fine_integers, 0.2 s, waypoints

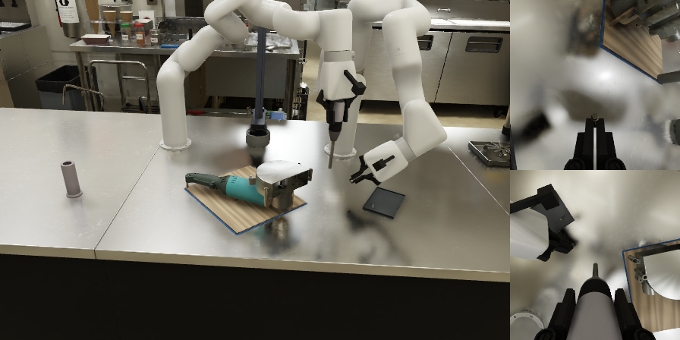R 392 240 280, 16 10 -98, 48 -88 -1, 38. L 388 332 72, 0 -77 -63, -50 -55 67, 2. Camera 1468 48 674, -88 -3 -48, -5 100 3
39214,24017,27960,-29819,-7544,-2836,3753,38803,33166,7215,21960,-5901,2795,204

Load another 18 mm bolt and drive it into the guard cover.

39200,24011,28093,-29817,-7545,-2835,0,38611,32611,7351,21037,-7110,4039,0
